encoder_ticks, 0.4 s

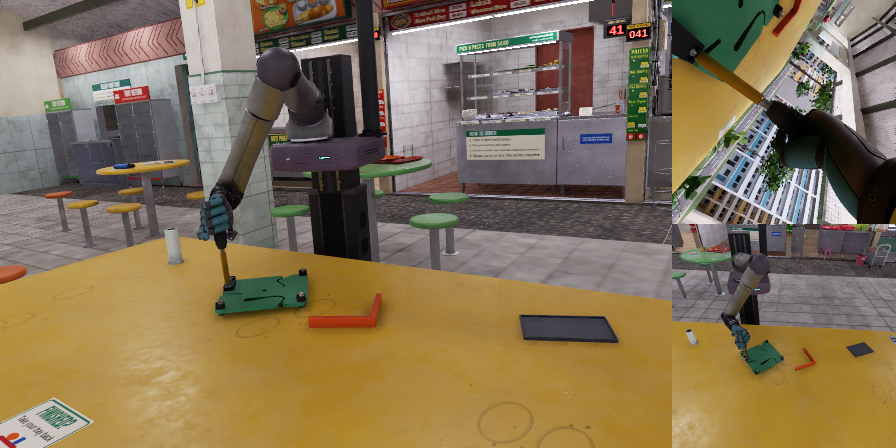R joints -18 76 -35 114 -17 -100 -58, 593 -32 178, 97 -24 -11, 23 97 -5, 0, tips 35 64 102, 20 39 66, 5 39 66, -10 35 61, -23 35 56. Torso joints 771. Base. Camera 1481 742 421, -88 -42 -22, -41 91 -8
1847,2911,1650,3346,1856,915,1384,0,35,64,102,20,39,66,5,39,66,-10,35,61,-23,35,56,771,0,0,2048

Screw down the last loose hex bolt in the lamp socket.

1849,2922,1652,3339,1861,910,1374,0,34,65,102,21,46,59,5,46,60,-11,44,52,-21,41,51,770,0,0,2048
